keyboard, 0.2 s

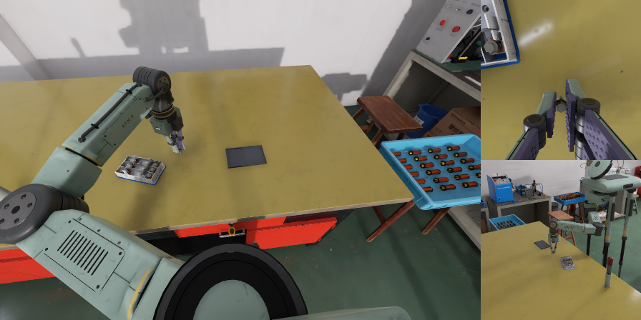R -229 499 472, 0 100 1, 38 0 93, 9. Base. Camera 565, 0 77 63, 100 0 0

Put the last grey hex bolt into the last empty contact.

> a17 r16 s4 q2 x3
